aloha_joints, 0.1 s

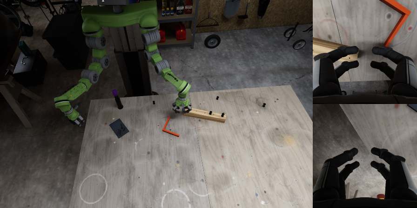R joints 20 13 66 31 122 145 43, 559 -371 136, -1 -1 -100, 50 87 -1, 28, tips 18 -22 147, 18 22 147, -18 22 147, -18 -22 147. L joints 24 -3 80 33 55 -139 116, 512 383 119, 3 -1 -100, -7 -100 1, 26, tips 18 21 130, 18 -21 131, -18 -21 131, -18 21 131. Torso joints 645. Base. Camera 1278 241 1286, -59 -3 -81, 4 100 -7
[0.422, -0.055, 1.399, 0.581, 0.963, -2.432, 2.025, 0.21, 0.018, 0.021, 0.130, 0.018, -0.021, 0.131, -0.018, -0.021, 0.131, -0.018, 0.021, 0.131, 0.346, 0.232, 1.161, 0.545, 2.137, 2.522, 0.742, 0.22, 0.018, -0.022, 0.147, 0.018, 0.022, 0.147, -0.018, 0.022, 0.147, -0.018, -0.022, 0.147, 0.645, 0.000, 0.000, 0.000]

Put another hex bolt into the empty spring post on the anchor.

[0.312, -0.146, 1.460, 0.595, 0.928, -2.384, 2.144, 0.21, 0.018, 0.021, 0.130, 0.018, -0.021, 0.131, -0.018, -0.021, 0.131, -0.018, 0.021, 0.131, 0.347, 0.233, 1.160, 0.546, 2.139, 2.521, 0.743, 0.22, 0.018, -0.022, 0.146, 0.018, 0.022, 0.147, -0.018, 0.022, 0.147, -0.018, -0.022, 0.147, 0.645, 0.000, 0.000, 0.000]
